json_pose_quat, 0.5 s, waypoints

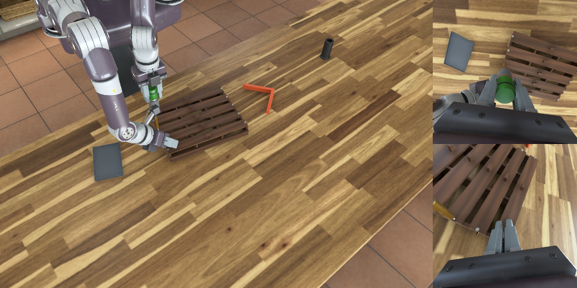R 462 -26 65, 0 67 -74, 84 40 36, 8. L 364 -34 214, -3 -1 -100, 0 100 -1, 33. Base. Camera 1205 -315 1022, -54 34 -77, 52 85 1
{"right": {"position": [0.462, -0.026, 0.065], "rotation": [0.174, -0.445, -0.819, -0.317], "gripper": 0.008}, "left": {"position": [0.364, -0.034, 0.214], "rotation": [0.015, 0.001, -1.000, 0.003], "gripper": 0.033}, "base": [0.000, 0.000, 0.000]}

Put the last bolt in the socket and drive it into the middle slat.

{"right": {"position": [0.462, -0.026, 0.062], "rotation": [0.172, -0.446, -0.820, -0.315], "gripper": 0.009}, "left": {"position": [0.363, -0.034, 0.212], "rotation": [0.015, 0.000, -1.000, 0.004], "gripper": 0.000}}
